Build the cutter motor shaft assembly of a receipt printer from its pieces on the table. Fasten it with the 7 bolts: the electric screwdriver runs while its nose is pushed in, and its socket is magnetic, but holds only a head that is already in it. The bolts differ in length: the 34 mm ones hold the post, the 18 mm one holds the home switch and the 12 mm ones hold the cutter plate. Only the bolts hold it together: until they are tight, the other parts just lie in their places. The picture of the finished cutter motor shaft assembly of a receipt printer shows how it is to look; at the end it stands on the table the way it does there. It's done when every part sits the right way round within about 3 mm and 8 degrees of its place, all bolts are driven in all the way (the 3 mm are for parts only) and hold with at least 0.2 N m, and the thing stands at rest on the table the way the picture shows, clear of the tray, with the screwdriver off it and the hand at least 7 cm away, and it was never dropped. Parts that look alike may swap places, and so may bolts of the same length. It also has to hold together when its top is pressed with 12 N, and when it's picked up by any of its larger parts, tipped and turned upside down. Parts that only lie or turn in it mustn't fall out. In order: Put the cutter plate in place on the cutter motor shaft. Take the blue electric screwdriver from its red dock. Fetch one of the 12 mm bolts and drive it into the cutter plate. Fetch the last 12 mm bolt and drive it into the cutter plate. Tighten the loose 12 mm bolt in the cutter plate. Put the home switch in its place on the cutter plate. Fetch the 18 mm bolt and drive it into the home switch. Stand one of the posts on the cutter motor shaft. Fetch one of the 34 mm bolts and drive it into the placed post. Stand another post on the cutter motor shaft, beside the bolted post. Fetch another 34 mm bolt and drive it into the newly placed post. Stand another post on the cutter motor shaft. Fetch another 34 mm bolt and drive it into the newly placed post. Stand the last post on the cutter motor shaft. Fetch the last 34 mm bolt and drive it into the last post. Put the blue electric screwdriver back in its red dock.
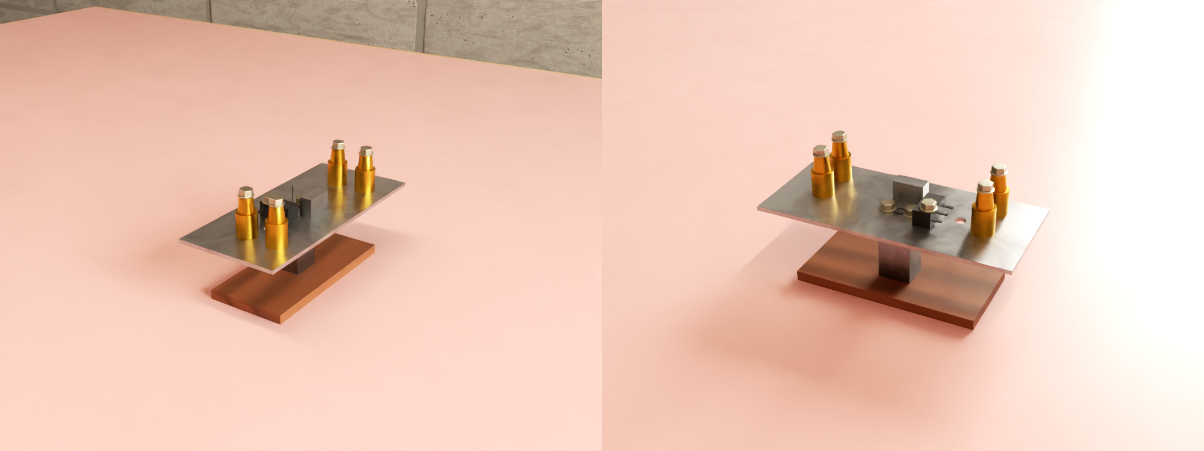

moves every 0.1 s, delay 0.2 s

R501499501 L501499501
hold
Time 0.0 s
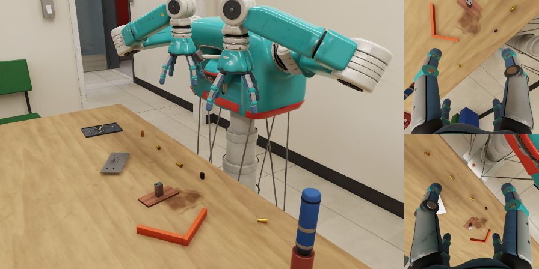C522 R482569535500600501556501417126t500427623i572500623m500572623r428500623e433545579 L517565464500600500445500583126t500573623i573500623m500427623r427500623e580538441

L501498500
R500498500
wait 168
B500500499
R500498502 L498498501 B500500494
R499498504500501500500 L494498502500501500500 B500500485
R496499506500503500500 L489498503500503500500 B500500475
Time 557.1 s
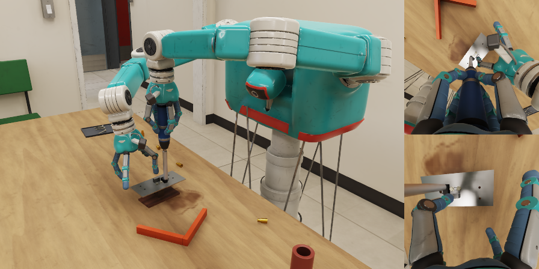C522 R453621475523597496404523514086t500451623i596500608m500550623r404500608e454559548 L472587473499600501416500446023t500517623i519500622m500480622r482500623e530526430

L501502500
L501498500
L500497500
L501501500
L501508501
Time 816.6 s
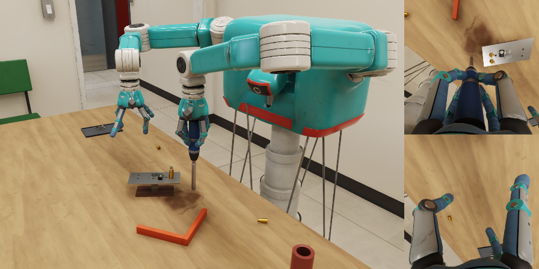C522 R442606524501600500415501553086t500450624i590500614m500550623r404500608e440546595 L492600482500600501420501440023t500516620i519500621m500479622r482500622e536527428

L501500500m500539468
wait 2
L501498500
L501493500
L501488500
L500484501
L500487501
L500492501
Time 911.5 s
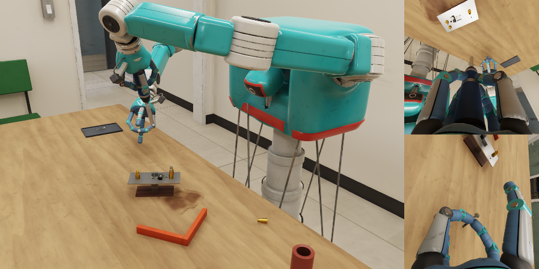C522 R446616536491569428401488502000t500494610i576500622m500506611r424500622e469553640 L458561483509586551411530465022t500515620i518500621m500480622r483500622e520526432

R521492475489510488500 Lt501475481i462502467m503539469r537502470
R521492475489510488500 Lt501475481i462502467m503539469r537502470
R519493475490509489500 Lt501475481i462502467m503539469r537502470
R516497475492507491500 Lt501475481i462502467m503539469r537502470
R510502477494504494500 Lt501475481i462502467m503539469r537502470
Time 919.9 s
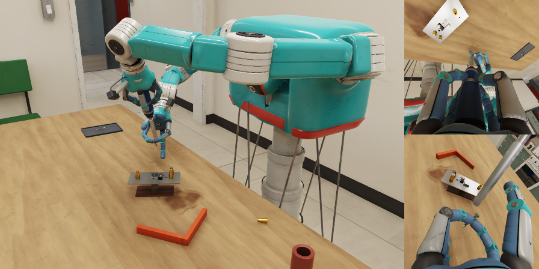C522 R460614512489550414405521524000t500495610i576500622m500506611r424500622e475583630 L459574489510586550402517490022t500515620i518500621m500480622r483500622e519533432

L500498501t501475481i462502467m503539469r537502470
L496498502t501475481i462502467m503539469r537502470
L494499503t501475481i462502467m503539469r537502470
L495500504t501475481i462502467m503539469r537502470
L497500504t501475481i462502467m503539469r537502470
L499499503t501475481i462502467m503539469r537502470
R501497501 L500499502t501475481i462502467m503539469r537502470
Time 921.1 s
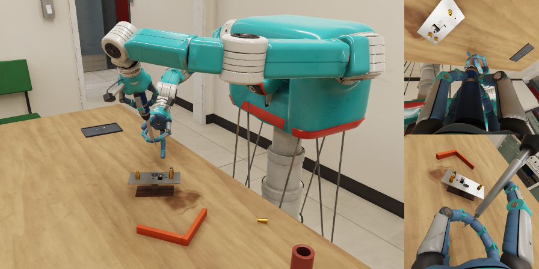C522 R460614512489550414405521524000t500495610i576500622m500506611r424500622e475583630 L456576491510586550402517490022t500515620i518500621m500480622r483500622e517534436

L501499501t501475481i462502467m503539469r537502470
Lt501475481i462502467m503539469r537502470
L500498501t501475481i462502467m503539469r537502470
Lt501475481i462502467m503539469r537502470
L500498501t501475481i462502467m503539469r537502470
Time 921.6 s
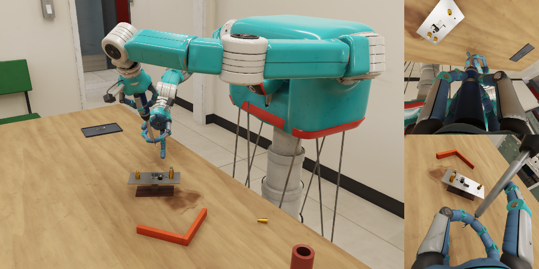C522 R460614512489550414405521524000t500495610i576500622m500506611r424500622e475583630 L456577492510586550402517490022t500515620i518500621m500480622r483500622e517534437

L500498501t501475481i462502467m503539469r537502470
L500498501500498500500t501475481i462502466m503539468r537502470
L500498501499495498500t501475481i462502466m503539468r537502470
L500499500499492496500t501475481i462502466m503539468r537502470
Rm500493495 L500499501499492496500t501475481i462502467m503539469r537502470
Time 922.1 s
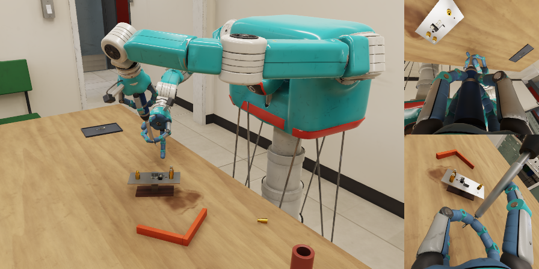C522 R460614512489550414405521524000t500495610i576500622m500507611r424500622e475583630 L455577492510586550402518488022t500515620i518500621m500480622r483500622e517534437

L501498500499492496500t501475481i462502467m503539469r537502470
Rt500505496 L501498500499492496500t501475481i462502467m503539469r537502470
R501499500t500502499m500493495 L501497500500492496500t501475481i462502467m503539469r537502470
Rt500503499m500492495r499500499 L501497501500492496500t501475481i462502467m503539469r537502470
R501498501t500503498r500500499 L501498500500502501500t501475481i462502467m503539469r537502470
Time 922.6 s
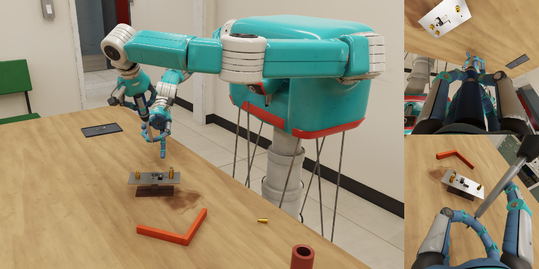C522 R460614512489550414405521524000t500497609i576500622m500506610r424500622e475583630 L455578492510586550407526473022t500515620i518500621m500480622r483500622e517534437

Lt501475481i462502467m503539469r537502470
Rt500504498 Lt501475481i462502467m503539469r537502470
Lt501475481i462502467m503539469r537502470
Lt501475481i462502467m503539469r537502470
Rt500504497m500492494r500500501 Lt501475481i462502467m503539469r537502470
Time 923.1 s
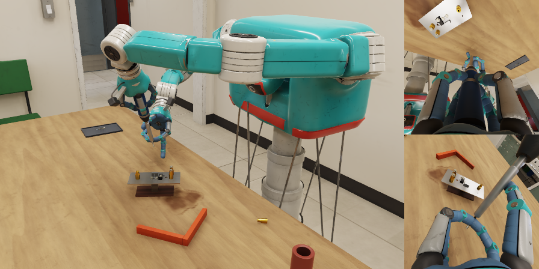C522 R460614512489550414405521524000t500496610i576500622m500505610r425500621e475583630 L455578492510586550407526473022t500515620i518500621m500480622r483500622e517534438

Rt500503498m500493496 Lt501475481i462502467m503539469r537502470
Rt500502498m500495496 Lt501475481i462502467m503539469r537502470
Rt500502499i501500500m500495497r499500499 Lt501475481i462502467m503539469r537502470
Rt500502499i503500499m500496497r497500498 Lt501475481i462502467m503539469r537502470
Rt500502499i505500498r495500497 Lt501475481i462502467m503539469r537502470
Ri505500497m500497498r494500497 Lt501475481i462502467m503539469r537502470
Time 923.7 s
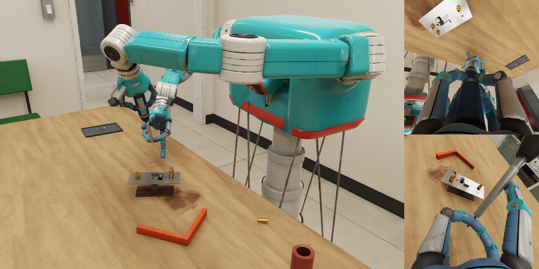C522 R460614512489550414405521524000t500496610i576500621m500505611r424500622e475583630 L455578492510586550407526473022t500515620i518500621m500480622r483500622e517534437

Rt500501500i506500497r494500497 Lt501475481i462502467m503539469r537502470
Ri505500497r495500497 Lt501475481i462502467m503539469r537502470
Ri505500497r496500498 L501496500t501475481i462502467m503539469r537502470
Rr496500498 L501495500t501475481i462502467m503539469r537502470
Ri503500498 L501493499t501475481i462502467m503539469r537502470
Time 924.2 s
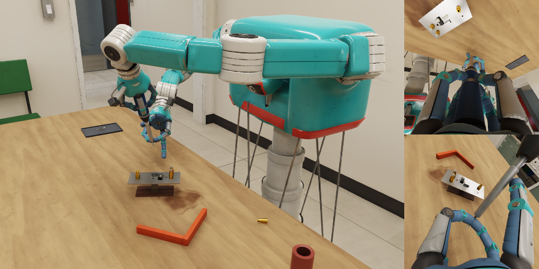C522 R460614512489550414405521524000t500496611i584500618m500505611r417500618e475583630 L455578492510586550407526473022t500515620i518500621m500480622r483500622e517534437

Rr498500499 L500492497t501475481i462502467m503539469r537502470
Rr499500499 L500490496t501475481i462502467m503539469r537502470
L500488495t501475481i462502467m503539469r537502470
Ri501500499 L500487494t501475481i462502467m503539469r537502470
L500486494t501475481i462502467m503539469r537502470
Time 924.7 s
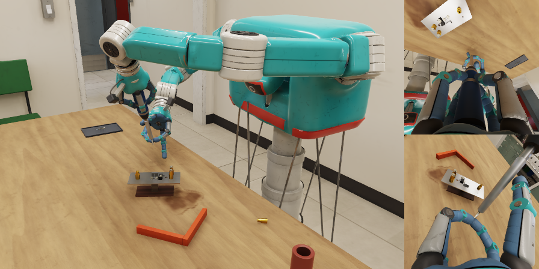C522 R460614512489550414405521524000t500496611i587500616m500506611r413500616e475583630 L455575490510586550407526473022t500515620i518500621m500480622r483500622e517533437

L500487495t501475481i462502467m503539469r537502470
L500489496t501475481i462502467m503539469r537502470
R501498500 L501492497t501475481i462502467m503539469r537502470
L501495498t501475481i462502467m503539469r537502470
Lt501475481i462502467m503539469r537502470
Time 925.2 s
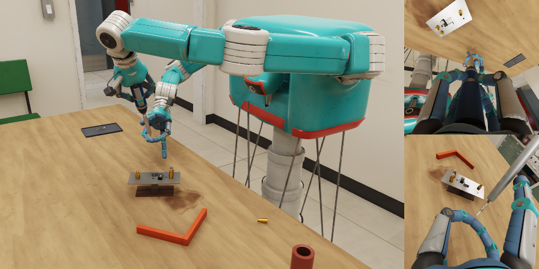C522 R460614512489550414405521524000t500496611i588500615m500506611r413500615e475583630 L455570488510586550407526473022t500515620i518500621m500480622r483500622e517530437

Lt501475481i462502467m503539469r537502470
Lt501475481i462502467m503539469r537502470
Lt501475481i462502467m503539469r537502470
Rr499500500 Lt501475481i462502467m503539469r537502470
Lt501475481i462502467m503539469r537502470
Lt501475481i462502467m503539469r537502470
Rr498500499 Lt501475481i462502467m503539469r537502470
Rr497500498 Lt501475481i462502467m503539469r537502470
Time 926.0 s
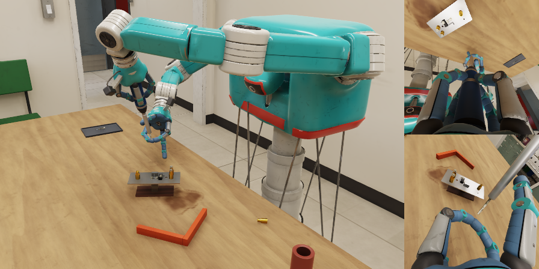C522 R460614512489550414405521524000t500496611i588500615m500506611r411500615e475583630 L455570487510586550407526473022t500515620i518500621m500480622r483500622e518530437

Lt501475481i462502467m503539469r537502470
Li462502467m503539469r537502470
Li462502467m503539469r537502470
Li462502467m503539469r537502470
Li462502467m503539469r537502470
Li462502467m503539469r537502470
Li462502467m503539469r537502470
Li462502467m503539469r537502470
Li462502467m503539469r537502470
Li462502467m503539469r537502470
Li462502467m503539469r537502470
Li462502467m503539469r537502470
Li462502467m503539469r537502470
Li462502467m503539469r537502470
Li462502467m503539469r537502470
Li462502467m503539469r537502470
Li462502467m503539469r537502470
Li462502467m503539469r537502470
Li462502467m503539469r537502470
Li462502467m503539469r537502470
Li462502467m503539469r537502470
Li462502467m503539469r537502470
Li462502467m503539469r537502470
Li462502467m503539469r537502470
Li462502467m503539469r537502470
Li462502467m503539469r537502470
Li462502467m503539469r537502470
Li462502467m503539469r537502470
Li462502467m503539469r537502470
Li462502467m503539469r537502470
Li462502467m503539469r537502470
Li462502467m503539469r537502470
Li462502467m503539469r537502470
Rt500505496i501500500m500491493 L501494500i462502467m503539469r537502470
Rt500511490i499500501m500482483r501500501 L500490500498499500500i462502467m503539469r537502470
Rt500517483i496500503m500475472r502500502 L500488498495499500500i462502467m503539469r537502470
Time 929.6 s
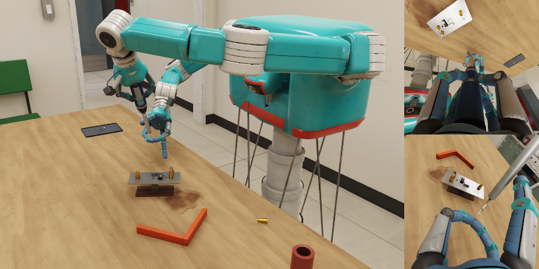C522 R460614512489550414405521524000t500496611i588500615m500506611r408500613e475583630 L455570487510586550407526473022t500515620i518500621m500480622r483500622e518530437

Rt500517482i495500503m500474470r504500503 L500490497492499501500i462502467m503539469r537502470
R500499498502500498500t500515486i497500502m500477475 L500493496491498501500i462502467m503539469r537502470
R497500494505501495500t500497503i503500498m500495498r499500499 L500496494489498501500i462502467m503539469r537502470
R493502489511502491500t500469513i510500493m500529512r494500495 L499497494489498501500i462502467m503539469r537502470
R489504483517502485500t500455513i511500492m500545513 L499498494489498501500i462502467m503539469r537502470
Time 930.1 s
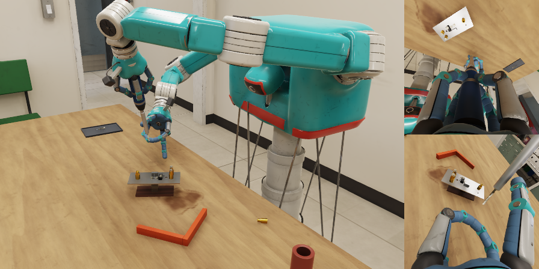C522 R460614512489551415405521525000t500497610i584500617m500504610r411500615e474583629 L454566486508591541408522469022t500515620i518500621m500480622r483500622e517525439

R487504478522503482500t500464509r494500495 L499499494489497501500i462502467m503539469r537502470
R486505474525505480500t500478502i504500496m500528503 L499500493488497501500i462502467m503539469r537502470
R486506473527506480500 L498500494488498501500i462502467m503539469r537502470
R486507474527506481500r499500499 L498500494489498502500i462502467m503539469r537502470
R487507477525506484500t500497500 L499501495490498502500i462502467m503539469r537502470
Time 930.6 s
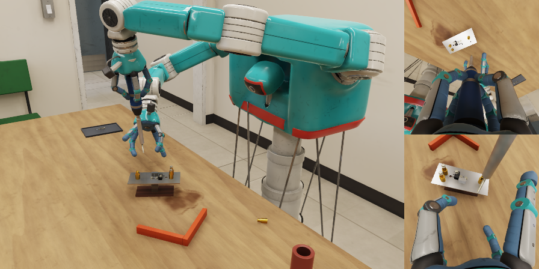C522 R454618502503577436416536540075t500456623i595500609m500545624r405500610e461576608 L453567481505598521409513460022t500515620i518500621m500480622r483500622e517521443

R489508481521505487500t500498500i502500498 L500501496491498501500i462502467m503539469r537502470
R492508487516504491500i502500498 L500501497493498501500i462502467m503539469r537502470
R496508493510503495500i502500498 L500501498496499501500i462502467m503539469r537502470
R498506496i502500498 L501501499498500500500i462502467m503539469r537502470
R500503499501500500500i502500498 L502500501499500500500i462502467m503539469r537502470
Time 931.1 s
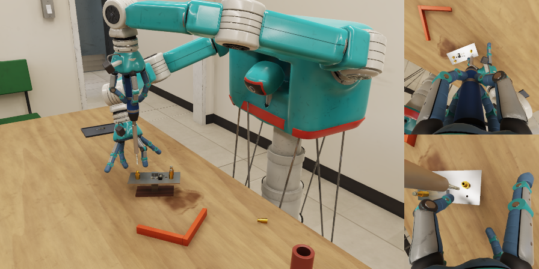C522 R448623492524593472431537563085t500451624i592500612m500549623r404500609e456569576 L452569478502600503410503456022t500515620i518500621m500480622r483500622e517518446

Ri502500498 Li462502467m503539469r537502470
L501497500i462502467m503539469r537502470
Li462502467m503539469r537502470
Ri504500497 Li462502467m503539469r537502470
Li462502467m503539469r537502470
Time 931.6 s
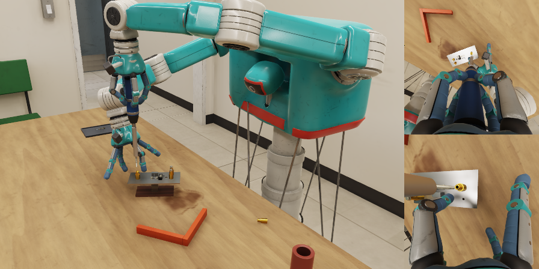C522 R447625491525594476433535565085t500451623i590500614m500549623r404500609e457570572 L452570478502600501411502455022t500515620i518500621m500480622r483500622e516519447

Li462502467m503539469r537502470
Ri503500497 Li462502467m503539469r537502470
Ri503500497 Li462502467m503539469r537502470
Ri503500497 Li462502467m503539469r537502470
Ri502500498 Li462502467m503539469r537502470
Li462502467m503539469r537502470
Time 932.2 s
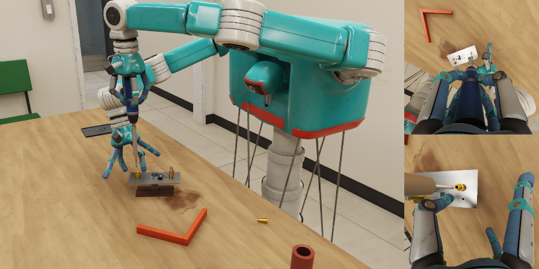C522 R447625491525594475433535565085t500451623i593500612m500549623r404500609e457570572 L452570478502600501411502455022t500515620i518500621m500480622r483500622e516519447

Li462502467m503539469r537502470
Ri504500496 Li462502467m503539469r537502470
Li462502467m503539469r537502470
Li462502467m503539469r537502470
Li462502467m503539469r537502470
Li462502467m503539469r537502470
Li462502467m503539469r537502470
Li462502467m503539469r537502470
Li462502467m503539469r537502470
Li462502467m503539469r537502470
Li462502467m503539469r537502470
Li462502467m503539469r537502470
Li462502467m503539469r537502470
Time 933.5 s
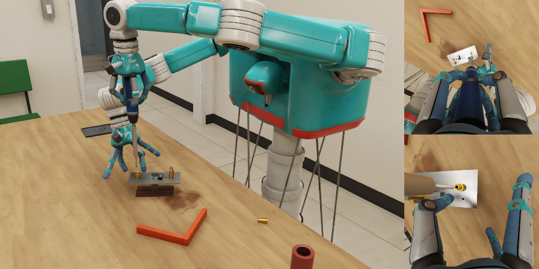C522 R447625491525594475433535565085t500451623i592500612m500549623r404500609e457570572 L452570478502600501411502455022t500515620i518500621m500480622r483500622e516519447

Li462502467m503539469r537502470
Li462502467m503539469r537502470
Li462502467m503539469r537502470
Li462502467m503539469r537502470
Li462502467m503539469r537502470
Li462502467m503539469r537502470
Li462502467m503539469r537502470
Li462502467m503539469r537502470
Li462502467m502539469r537502470
Li462502467m502539468r537502469
Li462502467m502539468r537502469
Li462502467m502539469r537502470
Li462502467m502539469r537502470
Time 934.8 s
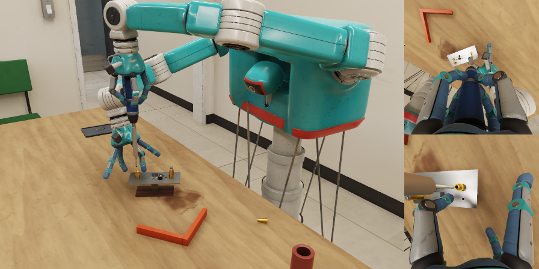C522 R447625491525594475433535565085t500451623i592500612m500549623r404500609e457570572 L452570478502600501411502455022t500515620i518500621m500480622r483500622e516519447

Li462502467m502539469r537502470
Li462502467m502539468r537502469
Li462502467m502539468r537502469
Li462502467m502539468r537502469
Li462502467m502539469r537502470
Li462502467m502539469r537502470
Li462502467m502539468r537502469
Li462502467m502539468r537502469
Li462502467m502539468r537502469
Li462502467m502539468r537502469
Li462502467m502539468r537502469
Li462502467m502539468r537502469
Li462502467m502539468r537502469
Li462502467m502539468r537502469
Li462502467m502539468r537502469
Li462502467m502539468r537502469
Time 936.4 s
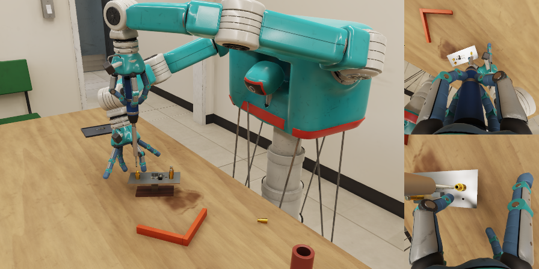C522 R447625491525594475433535565085t500451623i592500612m500549623r404500609e457570572 L452570478502600501411502455022t500515620i518500621m500480622r483500622e516519447

Li462502467m502539468r537502469
Li462502467m502539468r537502469
Li462502467m502539468r537502469
Li462502467m502539468r537502469
Li462502467m502539468r537502469
Li462502467m502539468r537502469
Li462502467m502539468r537502469
Li462502467m502539468r537502469
Li462502467m502539468r537502469
Li462502467m502539468r538502469
Li462502467m502539468r538502469
Li462502467m502539468r538502469
Li462502467m502539468r537502469
Li462502467m502539468r537502469
Li462502467m502539468r538502469
Li462502467m502539468r538502469
Li462502467m502539468r538502469
Li462502467m502539468r538502469
Li462502467m502539468r538502469
L501498500i462502467m502539468r538502469
L502500500i462502467m502539468r538502469
L502502500i462502467m502539468r538502469
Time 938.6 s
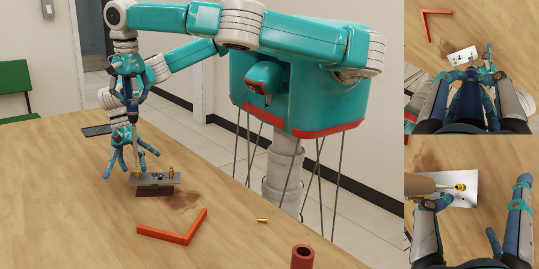C522 R447625491525594475433535565085t500451623i592500612m500549623r404500609e457570572 L452570478502600501411502455022t500515620i518500621m500480622r483500622e516519447

L502503500i462502467m502539468r538502469
L501502501i462502467m502539468r538502469
L501501501i462502467m502539468r538502469
L501500501i462502467m502539468r538502469
L501500500i462502467m502539468r538502469
